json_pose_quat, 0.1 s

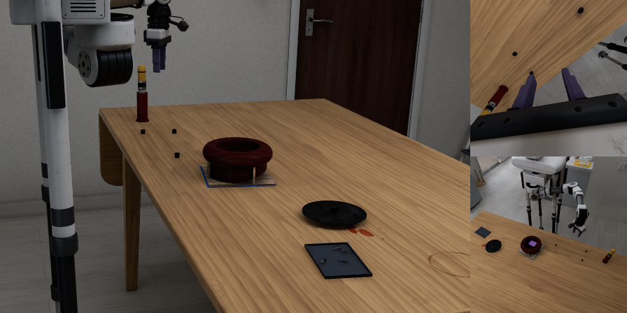R 476 485 1010, 0 1 -100, -49 -87 -1, 46. Base. Camera 22 -1516 1347, 32 90 -29, 94 -33 3
{"arm": {"position": [0.476, 0.485, 1.010], "rotation": [0.003, -0.967, 0.255, -0.001], "gripper": 0.046}, "base": [0.000, 0.000, 0.000]}

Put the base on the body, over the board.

{"arm": {"rotation": [0.002, -0.967, 0.255, -0.002]}, "base": [0.000, -0.039, 0.000]}
